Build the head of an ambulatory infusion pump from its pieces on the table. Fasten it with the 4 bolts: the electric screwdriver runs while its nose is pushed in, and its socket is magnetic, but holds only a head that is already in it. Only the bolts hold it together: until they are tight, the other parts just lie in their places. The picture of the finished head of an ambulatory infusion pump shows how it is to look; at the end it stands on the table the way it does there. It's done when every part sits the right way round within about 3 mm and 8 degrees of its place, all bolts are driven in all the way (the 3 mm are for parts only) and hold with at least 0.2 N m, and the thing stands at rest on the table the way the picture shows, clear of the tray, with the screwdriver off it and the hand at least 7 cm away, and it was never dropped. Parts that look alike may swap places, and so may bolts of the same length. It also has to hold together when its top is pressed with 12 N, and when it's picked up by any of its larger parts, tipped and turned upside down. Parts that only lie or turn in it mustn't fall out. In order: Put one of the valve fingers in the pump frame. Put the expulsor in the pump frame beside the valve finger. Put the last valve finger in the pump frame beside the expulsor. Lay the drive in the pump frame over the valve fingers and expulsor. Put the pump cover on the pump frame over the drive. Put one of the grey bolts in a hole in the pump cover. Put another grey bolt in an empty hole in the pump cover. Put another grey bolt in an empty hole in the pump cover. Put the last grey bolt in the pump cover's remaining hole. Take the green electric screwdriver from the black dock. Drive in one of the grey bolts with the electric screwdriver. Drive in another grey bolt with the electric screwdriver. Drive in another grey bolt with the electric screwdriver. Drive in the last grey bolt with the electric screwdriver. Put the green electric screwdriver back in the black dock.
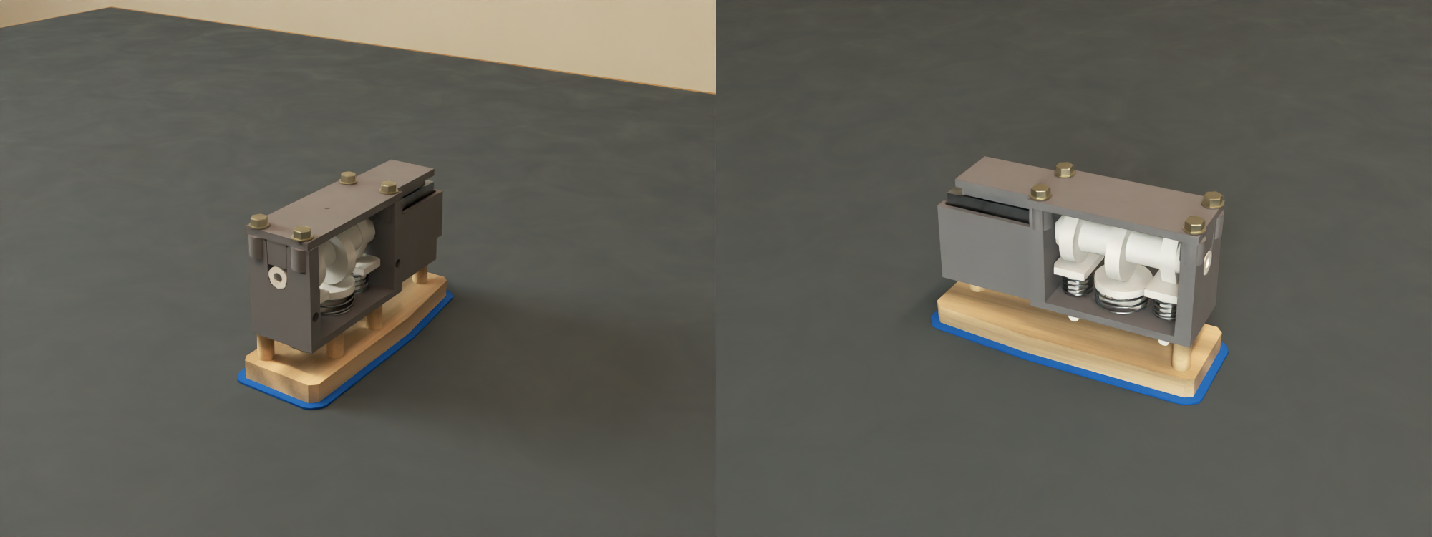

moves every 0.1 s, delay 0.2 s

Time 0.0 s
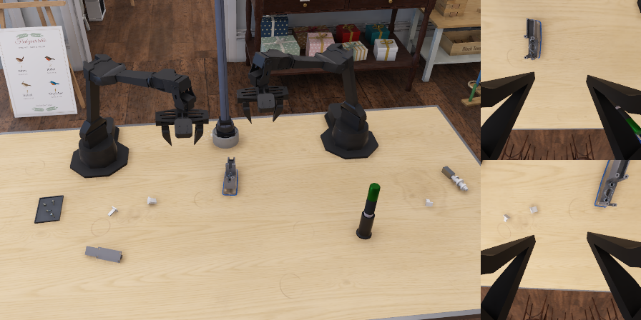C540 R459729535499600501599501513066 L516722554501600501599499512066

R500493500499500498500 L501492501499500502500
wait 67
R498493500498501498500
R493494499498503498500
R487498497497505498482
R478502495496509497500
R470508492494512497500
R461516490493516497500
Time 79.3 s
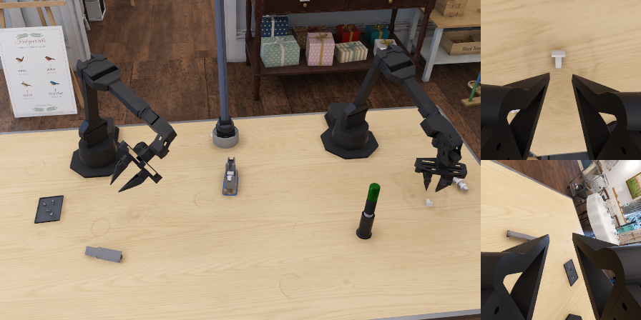C540 R414738495436548440432429517029 L656778539497600507401496515022

L504498503476498503500
L504498503475496500500
L504498502476494498500
L505498503479493497500
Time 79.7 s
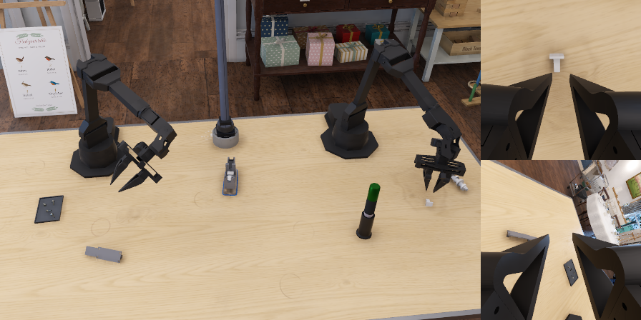C540 R414738495436548440432429517029 L656780541491598484402493517022

L506497503482493496500
L506496502486494496500
L505494501490495496500
L504493500493496496500
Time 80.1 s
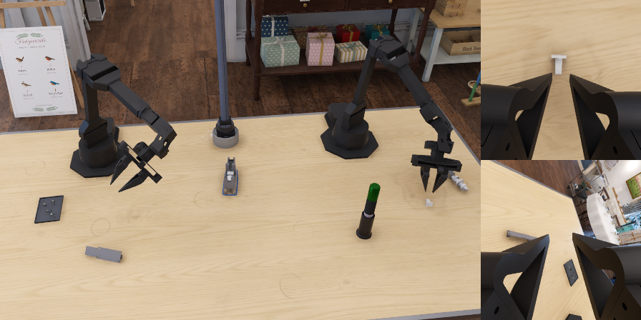C540 R414738495436548440432429517029 L657783542494594466401498512022

hold
hold
hold
hold
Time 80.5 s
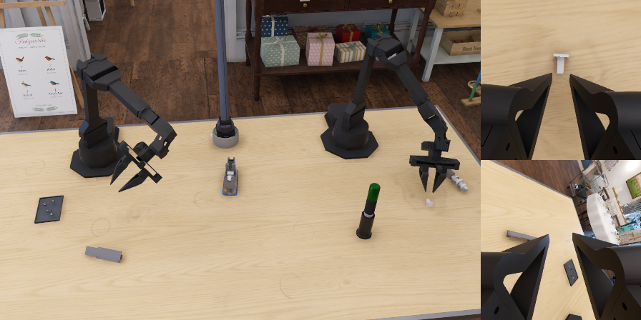C540 R414738495436548440432429517029 L657783543497592462400500509022

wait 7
L503492498
L503496495498500499500
L503502492
L502508489499500499500
L502513487
L502511486
L503509488
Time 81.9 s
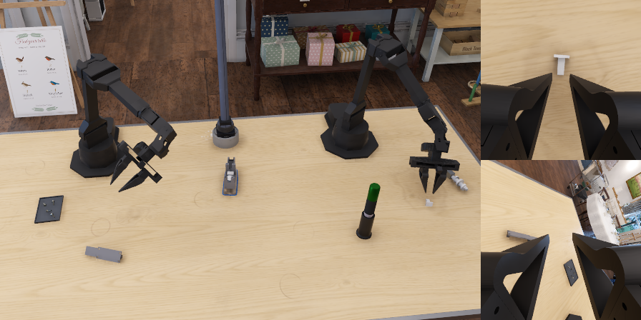C540 R414738495436548440431429517029 L657785542497592462400500509022

L504505490
L504502491
hold
hold
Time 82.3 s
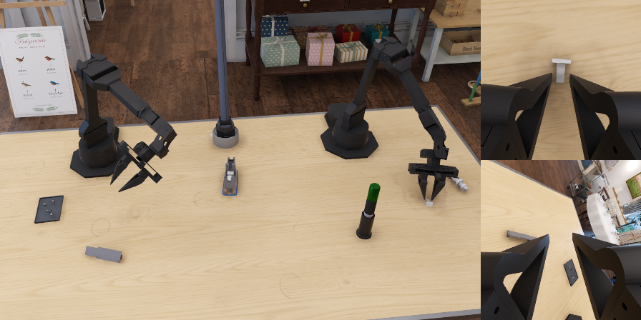C540 R414738495436548440431429517029 L657790540497593462400500509022

hold
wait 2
L503496494498500499478
hold
hold
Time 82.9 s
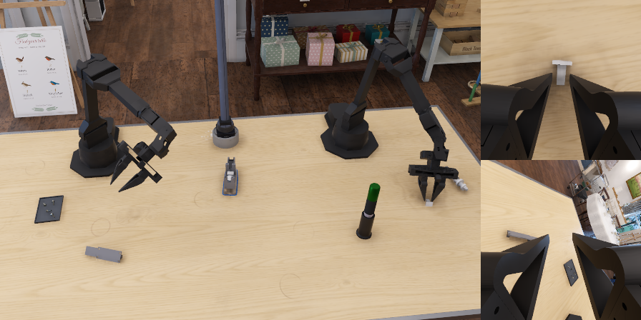C540 R414738495436548440431429517029 L657790539497593462400500509019

hold
hold
hold
hold
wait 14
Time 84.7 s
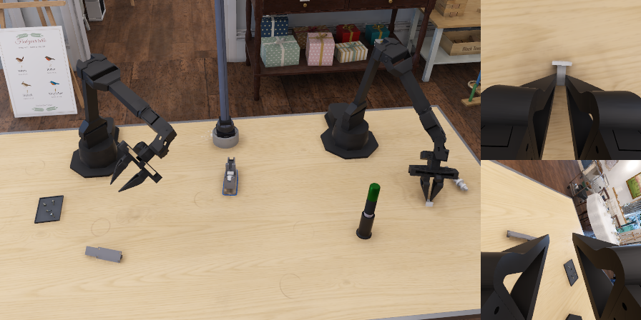C540 R414737495436548440431429517029 L657790539497592462400500509009

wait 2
R502489501498499497500 L503493496
R507488503498499494500 L503488495498500498500
R515488507499499490504 L503482495
R526487511501498485500 L503475495497501497500
R536487516503498479500 L501469494497504496500
R547487522505497474500 L497466494498509495500
R555489527507497471500 L492467495500515493500
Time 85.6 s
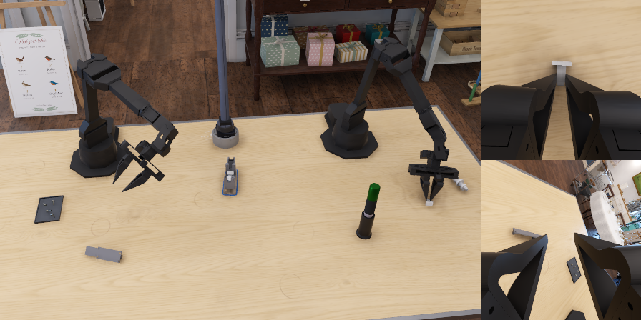C540 R418738498440554441426434515033 L657788539496593462400500509009

R561493530509497469500 L487470496501522491500
R565496532510498469500 L482475497502529489500
R565496532511498468500 L476480499504534488500
R566495532512499468500 L473484501505537487500
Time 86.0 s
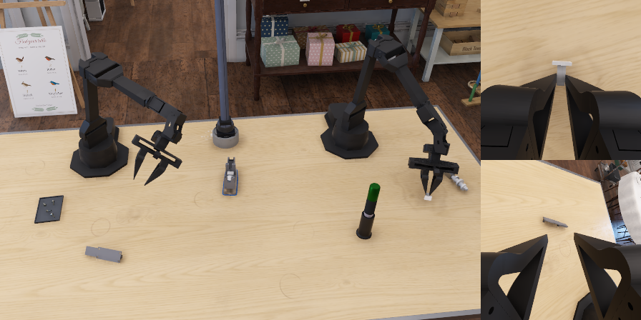C540 R435739506459575447410456507033 L653782539495594465403504526009

R567495532512499468500 L472485501505538487500
R567494532513500469500 L472486502504538487500
R568493533513500469500 L472487503505538488500
R568492534514500469500 L472488503505539488500
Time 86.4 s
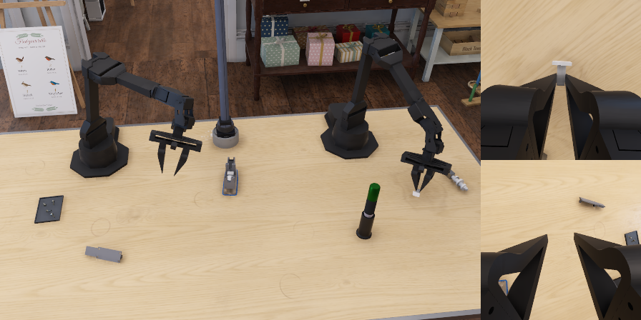C540 R452739515483589457401483503033 L646780540494596473420511558009

R568491534514501469500 L473488503505539488500
R568490534515501469500 L473488503504539489500
R567490534516502469500 L473488502504539489500
R566489535517502470500 L473488502504539489500
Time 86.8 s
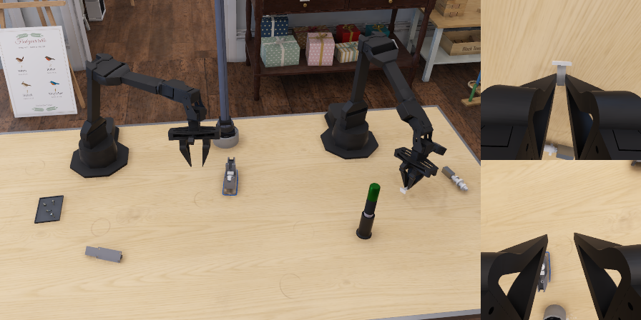C540 R475740527516595475402518505033 L636778541497599484459514590009

R565488534517503470500 L472488503505539489500
R562487533517503472500 L472488503505538489500
R555486529515503475500 L473488503505538489500
R546486523513503479500 L473488502505539489500
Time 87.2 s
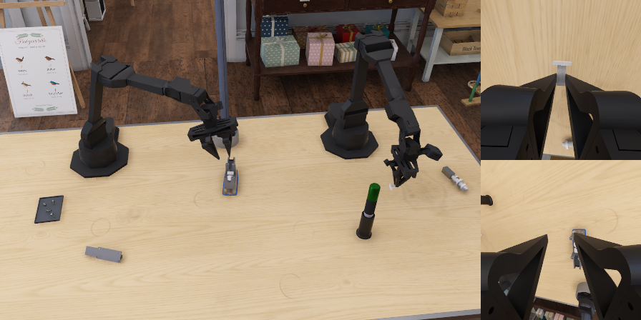C540 R494739538544589492412545514033 L627776542502600491503509600009

R534486517510502484500 L473488502505539489500
R524487511507502488500 L473488502505539489500
L474487502504539489500
R509488503 L474487501504538489500
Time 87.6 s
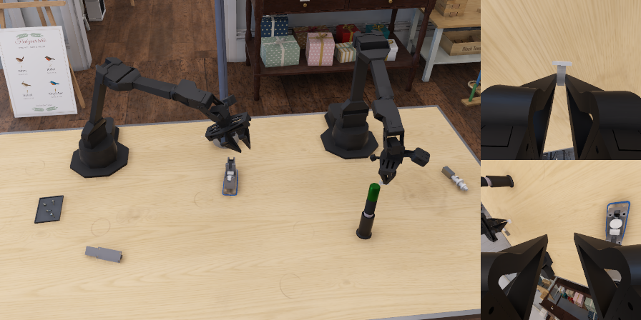C540 R507739546560580503422558524033 L618774543510599496546499589009

L474485499504538489500
L473485498504538489500
L472484497504539489500
L472484496504538489500
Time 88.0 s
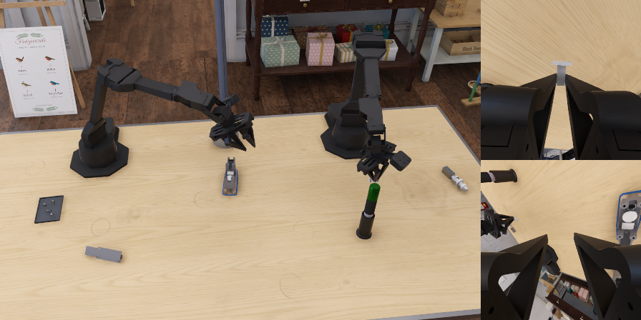C540 R509739547562578504424559526033 L609773544520598497578486561009

L472487497505538488500
L472490498506538488500
L472491498507538487500
L471491498507538487500
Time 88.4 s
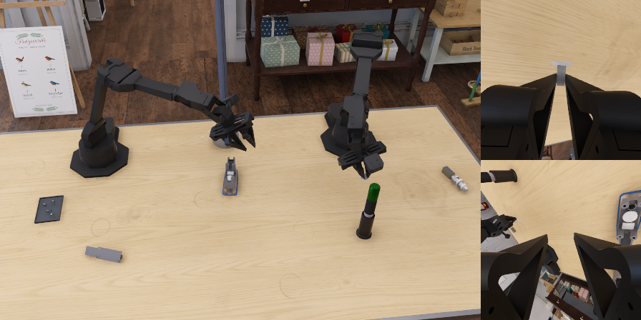C540 R509738547562578504424560526033 L600770544530595494594471520009

L471490497506537486500
L470489497506537486500
L471489497506537486500
L471489498506537486500
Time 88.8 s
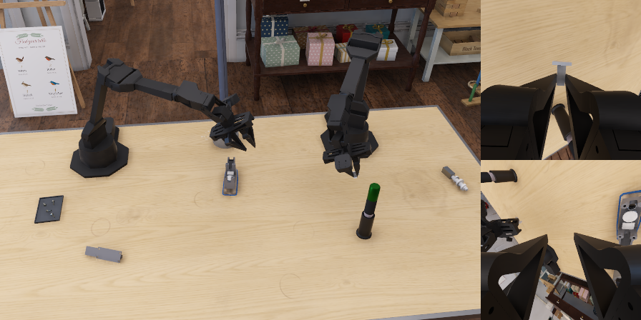C540 R509738547562578504424560526033 L591769544540591488588458477009

L470489498506537485500
L470489498506536485500
L469489497506536484500
L469489497505536483500
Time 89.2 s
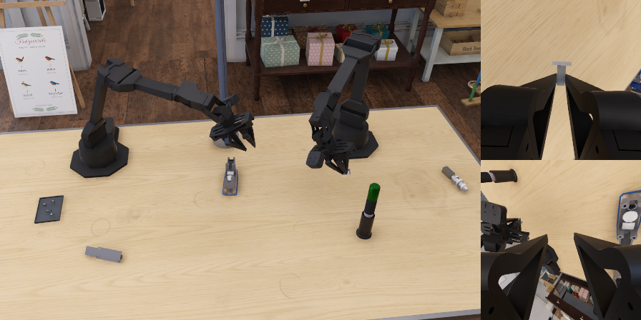C540 R509738547563578504424560526033 L582767545547585478562450440009

L468488498505536483500
L471489498504531485500
L479491497502521490500
hold
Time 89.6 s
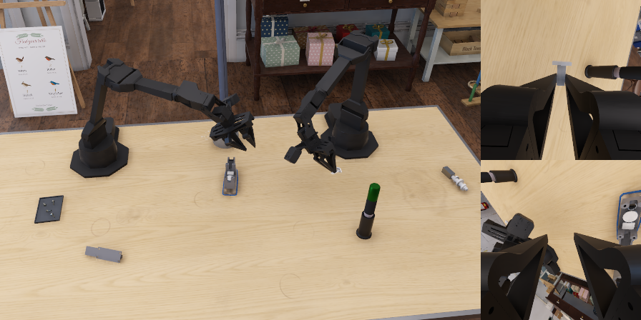C540 R509738547563578504424560526033 L573765545551579465522448417009

L495494496
hold
L496494497498502499500
L489493497500510495500
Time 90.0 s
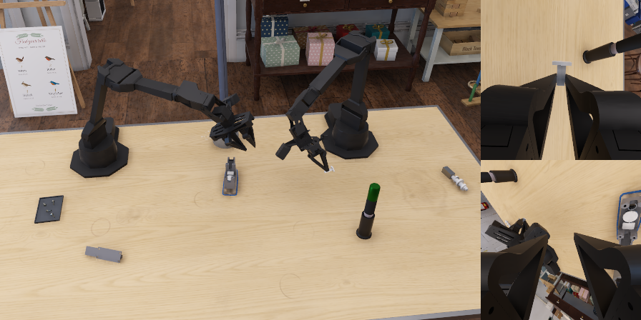C540 R509738547563578504424560526033 L569764545551576460508449414009

L479492497502521489500
L470490498503530484500
L466489498503534481500
L465488498502534480500
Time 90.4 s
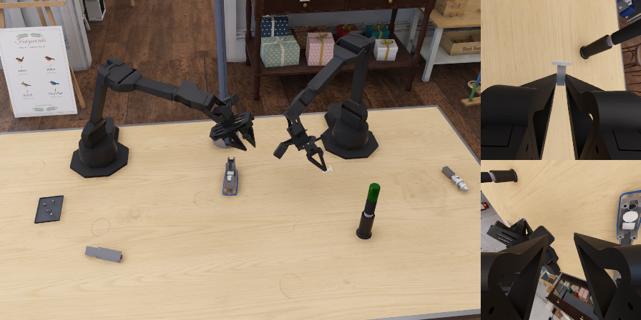C540 R509738547563578504424560526033 L565763545551572453487452413009

L465487498501534479500
L464487498500533479500
L463487498500534478500
L464489499499533477500
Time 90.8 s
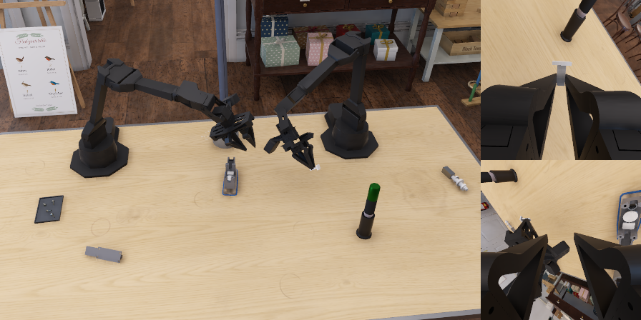C540 R509738547563578504424560526033 L555761545546563437445465424009

L466490499499533476500
L465491500498533476500
L465491501497532476500
L465491501495532475500
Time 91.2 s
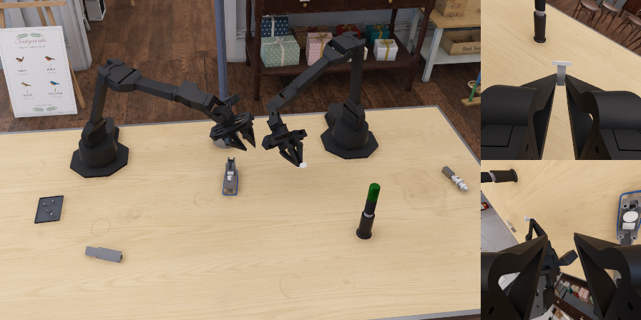C540 R509738547563578504424560526033 L544759545536553423414486450009

L464490501494532475500
L463490501493531475500
L463490501492531474500
L463490502490530474500
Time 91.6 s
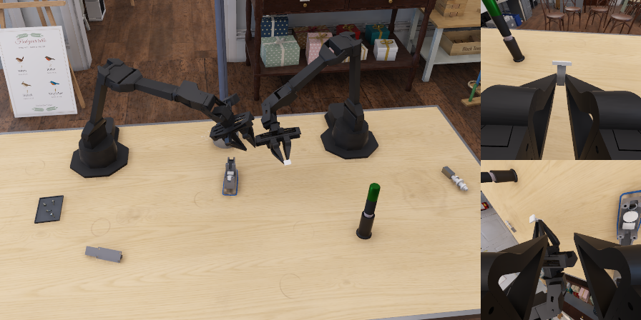C540 R510738547563578504424560526033 L534756545520541411402511483009

L463489502489529475500
L465490503489526478500
L469491503490523481500
L476493503492518485500
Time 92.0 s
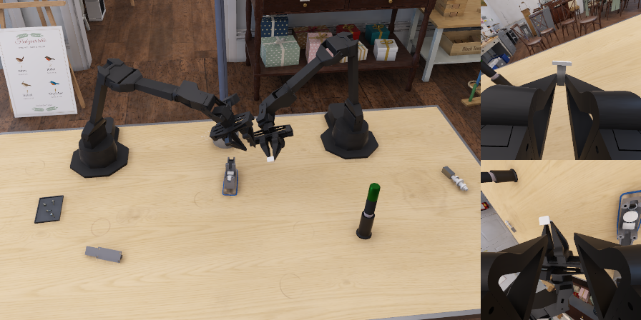C540 R510738547563578504424560526033 L523754546501529404409539511009

L482494503494513489500
L488496502496508494500
L493497502
hold
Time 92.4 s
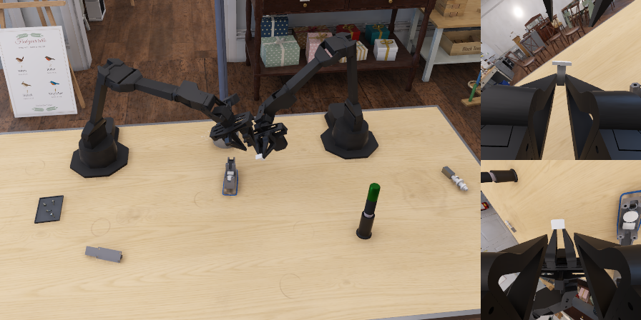C540 R510738547563578504424560526033 L517753546489523403418553522009

hold
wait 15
R504491501
R506493500499500498500
R509497500
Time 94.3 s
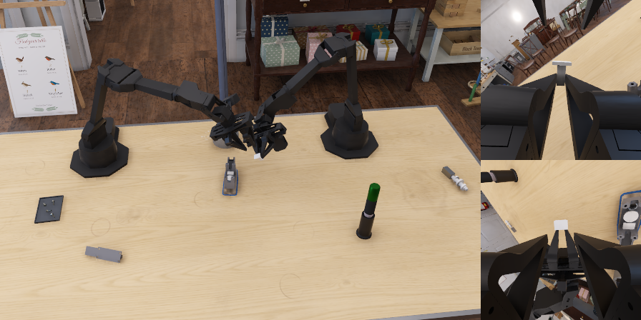C540 R510738547563578504424560526033 L516753546488523403419554523009

R512501500
R514503500499500498500
R514504500
R513502499498500498500
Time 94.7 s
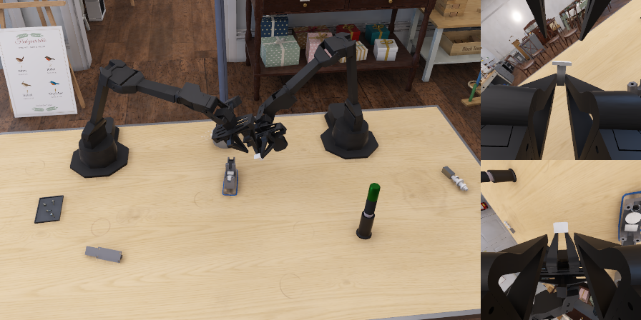C540 R512742547562578504424559526033 L516753546488523403419554523009

R512500499
R510497499
R508494500
R506492500
